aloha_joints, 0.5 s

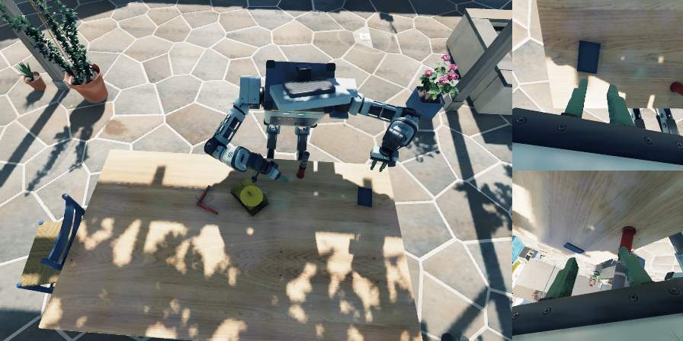R joints 87 33 -46 110 -87 85 -69, 469 -58 955, -9 67 -74, -73 -55 -40, 62. L joints 120 74 -65 115 96 -107 -152, 441 395 1039, 15 0 -99, -23 -97 -3, 30. Torso joints 375. Base. Camera 1157 -151 2187, -50 -3 -86, -6 100 0
[2.101, 1.296, -1.138, 2.005, 1.672, -1.866, -2.651, 0.27, 1.513, 0.584, -0.806, 1.912, -1.516, 1.482, -1.204, 0.57, 0.375, 0.000, 0.000, 0.000]

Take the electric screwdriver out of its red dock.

[2.103, 1.296, -1.137, 2.005, 1.674, -1.868, -2.652, 0.27, 1.842, 0.341, -1.011, 1.969, -1.553, 1.724, -1.155, 0.57, 0.374, 0.000, 0.000, 0.000]
